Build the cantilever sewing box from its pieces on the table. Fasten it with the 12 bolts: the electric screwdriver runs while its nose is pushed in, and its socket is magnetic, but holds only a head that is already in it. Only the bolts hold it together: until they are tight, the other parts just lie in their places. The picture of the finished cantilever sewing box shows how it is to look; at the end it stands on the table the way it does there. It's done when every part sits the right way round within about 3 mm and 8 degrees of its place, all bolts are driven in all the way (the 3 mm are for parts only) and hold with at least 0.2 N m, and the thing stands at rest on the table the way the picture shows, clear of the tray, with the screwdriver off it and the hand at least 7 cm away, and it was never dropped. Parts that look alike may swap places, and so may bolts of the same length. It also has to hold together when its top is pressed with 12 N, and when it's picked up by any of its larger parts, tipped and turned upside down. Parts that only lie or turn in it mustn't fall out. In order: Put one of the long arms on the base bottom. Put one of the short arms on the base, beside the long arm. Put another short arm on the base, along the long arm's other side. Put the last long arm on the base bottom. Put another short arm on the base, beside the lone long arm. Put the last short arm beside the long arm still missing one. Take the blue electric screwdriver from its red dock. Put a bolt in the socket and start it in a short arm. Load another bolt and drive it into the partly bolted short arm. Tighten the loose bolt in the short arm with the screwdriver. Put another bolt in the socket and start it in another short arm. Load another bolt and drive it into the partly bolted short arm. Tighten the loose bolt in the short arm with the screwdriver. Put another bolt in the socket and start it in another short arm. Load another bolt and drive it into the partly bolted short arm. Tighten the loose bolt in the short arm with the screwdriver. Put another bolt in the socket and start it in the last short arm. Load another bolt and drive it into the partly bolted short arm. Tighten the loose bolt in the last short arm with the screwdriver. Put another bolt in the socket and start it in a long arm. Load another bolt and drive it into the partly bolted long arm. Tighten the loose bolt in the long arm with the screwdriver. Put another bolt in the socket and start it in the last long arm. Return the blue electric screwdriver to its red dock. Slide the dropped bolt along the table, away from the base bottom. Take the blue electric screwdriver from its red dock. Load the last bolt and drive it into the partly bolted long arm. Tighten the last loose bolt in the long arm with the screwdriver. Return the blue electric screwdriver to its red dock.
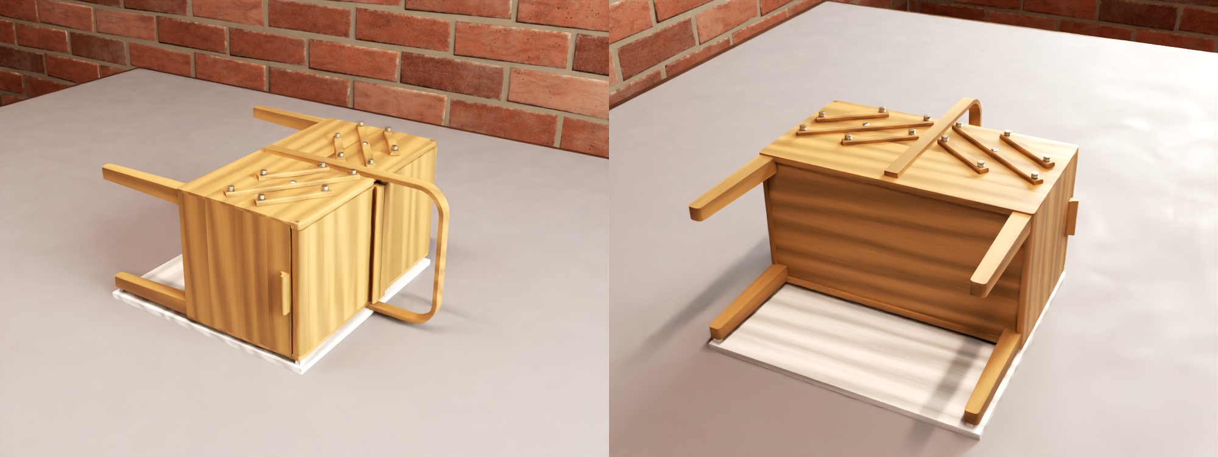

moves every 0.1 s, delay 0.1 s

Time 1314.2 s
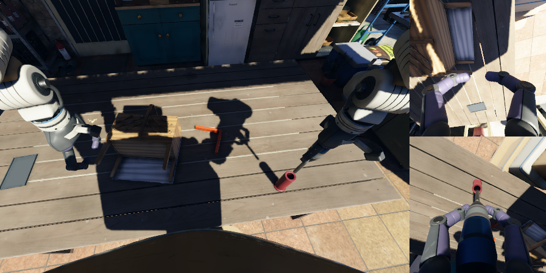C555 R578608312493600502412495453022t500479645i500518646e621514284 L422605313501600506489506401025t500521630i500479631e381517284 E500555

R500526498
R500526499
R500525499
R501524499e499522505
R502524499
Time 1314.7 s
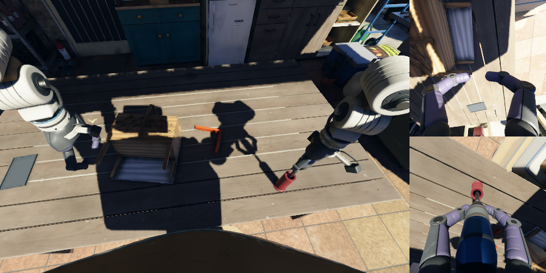C555 R578623311493600502412495452022t500479645i500518646e620523288 L422605313501600506489506401025t500521630i500479631e381517284 E500555

R501524499
R499524499
R498521498
R499517498
R500509498
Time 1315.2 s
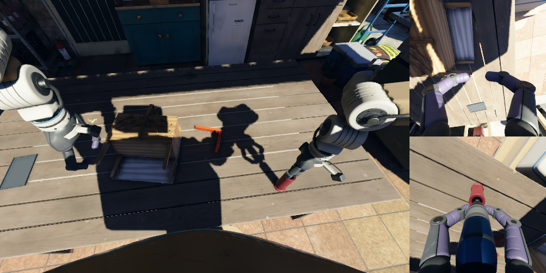C555 R578636311493600502412495453022t500479645i500518646e619533290 L422605313501600506489506401025t500521630i500479631e381517284 E500555

hold
hold
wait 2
R500498499
R500500499
R500501499
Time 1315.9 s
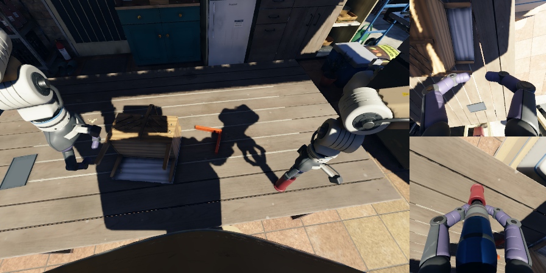C555 R578638311493600502412495453022t500479645i500518646e618535291 L422605313501600506489506401025t500521630i500479631e381517284 E500555

R499502500e500508500
R499502500
R500502499
R500500499
R501502499500499500500
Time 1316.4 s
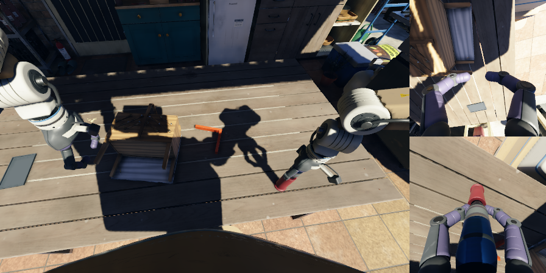C555 R578639312493600502412495453022t500479645i500518646e619537290 L422604313501600506489506401025t500521630i500479631e381516284 E500555

R500498499500500500500t500521490i500470485
hold
hold
hold
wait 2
R500499499t500514494i500480491
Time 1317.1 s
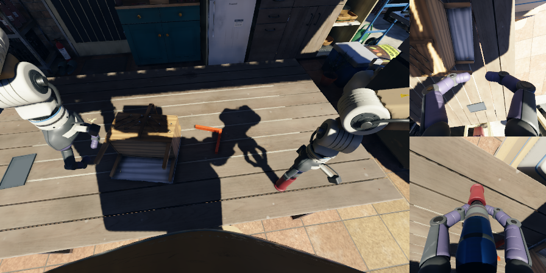C555 R578639312493600502412495453022t500479645i500518646e619537290 L422604313501600506489506401025t500521630i500479631e381516284 E500555

Rt500503499i500495499
Rt500499500i500501500
Rt500497500i500504500
R500499499t500497500i500505500
hold
hold
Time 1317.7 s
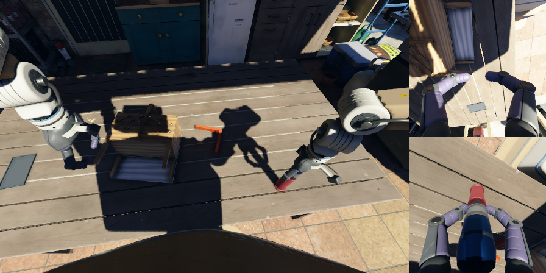C555 R578639312493600502412495453031t500474646i500522646e619537290 L422604313501600506489506401025t500521630i500479631e381516284 E500555

Rt500501500i500502500
Rt500494500i500508501
Ri500508501
Rt500494500
hold
Ri500502500
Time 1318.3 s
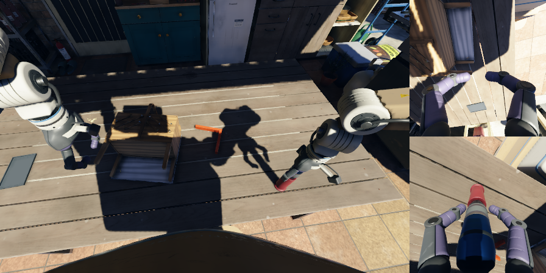C555 R578639312493600502412495453045t500469646i500530647e619537290 L422604313501600506489506401025t500521630i500479631e381516284 E500555

hold
Rt500493500i500508500
hold
hold
hold
R500497499t500499500
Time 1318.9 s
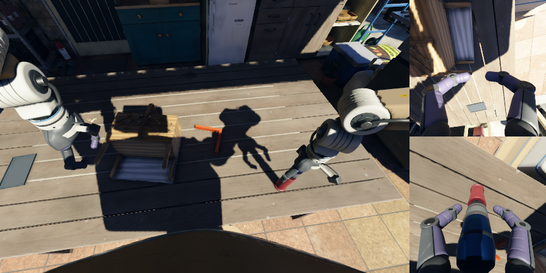C555 R578639312493600502412495453060t500461646i500538647e619537290 L422604313501600506489506401025t500521630i500479631e381516284 E500555

R500491499
R500484498
R500475498
R501469498
R501466499
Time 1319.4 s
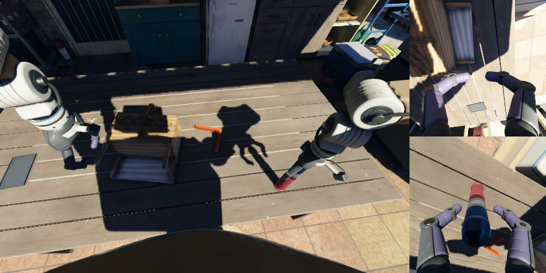C555 R578632311493600503412495452061t500461646i500539647e620534289 L422604313501600506489506401025t500521630i500479631e381516284 E500555

R500465499
R500465499
R501466499
R500466499e500478495
R500470499
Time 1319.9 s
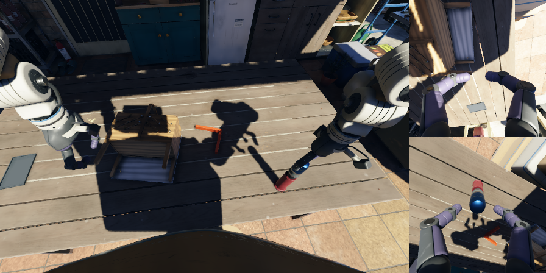C555 R579614312493600503412495453061t500461646i500539647e623524286 L422604313501600506489506401025t500521630i500479631e381516284 E500555

R499475499e497480497
R499483498
R500491499e496490499
R500497499
hold
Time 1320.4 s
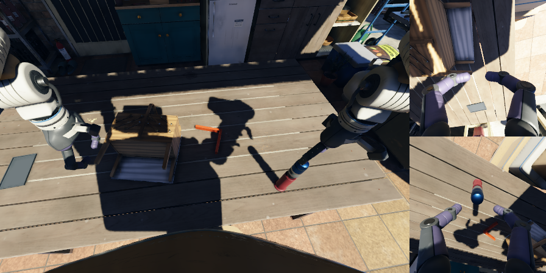C555 R578605311493600502412495453061t500461646i500539647e622514283 L422604313501600506489506401025t500521630i500479631e381516284 E500555

hold
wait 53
L500499499
L500505499501500502500e505499505
L499513500502500504500e510498509
L499523501503500506500
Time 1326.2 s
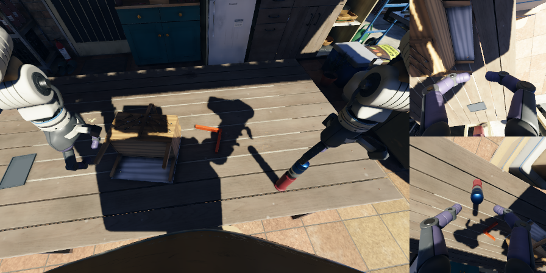C555 R578605311493600502412495453061t500461646i500539647e622514283 L422606314500600506489506401025t500521630i500479631e382516284 E500555

L499531502504500508500
L498537502505500510500
L497537502505501509500
L497537502505501508500
L497534502504500507500
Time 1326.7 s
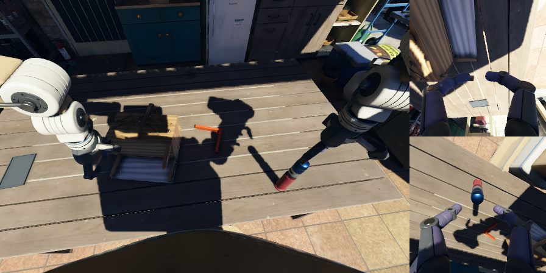C555 R578605311493600502412495453061t500461646i500539647e622514283 L421623315485598513487511401025t500521630i500479631e391523294 E500555

L496530503504500506500
L495527505503500505500
L495525505503500504500
L496523505502501503500
L496522505502501502500
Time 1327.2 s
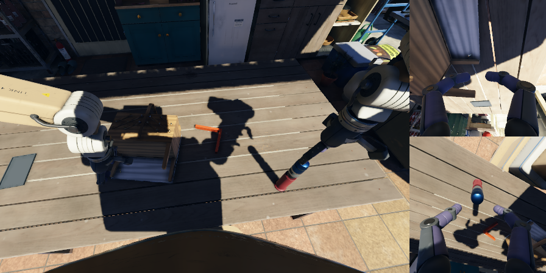C555 R578605311493600502412495453061t500461646i500539647e622514283 L418640318475595518486514402025t500521630i500479631e399538300 E500555

L495522506502500502500e503523500
L495522506502500502500e501527497
L495522505502500502500e501528496
L495521505502500502500e502525495
L495522504502500502500
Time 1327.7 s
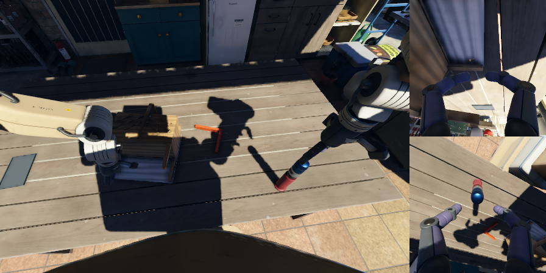C555 R578605311493600502412495453061t500461646i500539647e622514283 L416652322471594520485516402025t500521630i500479631e400551299 E500555

L496518504502500502500e504518497
L497516504502500502500e502518496
L498508502
hold
L500499499
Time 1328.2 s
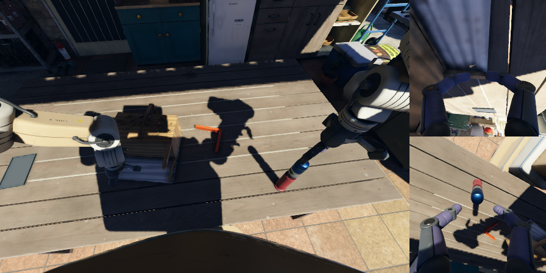C555 R578605311493600502412495453061t500461646i500539647e622514283 L414659324468592522485517403025t500521630i500479631e402557297 E500555

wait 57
Lt500499500i500501500
L499501501500498499500
L498503505500494497500t500498500i500502500
L497506507501491497500t500498499i500503499
L496507507501491497500t500496498i500506497
L497507506500493497500t500494497i500509495
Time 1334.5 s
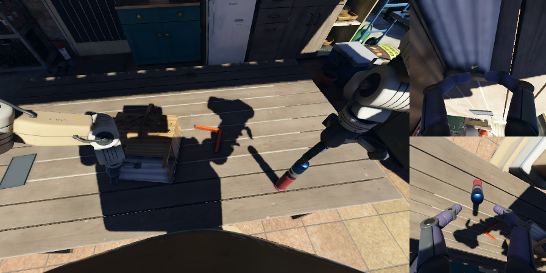C555 R578605311493600502412495453061t500461646i500539647e622514283 L413661326469593519494518402021t500519629i500482630e402559297 E500555

L498506503500496498500i500508496
L498505502t500502502i500497503
L498505501i500494504
L498503500
L499500500500499500500
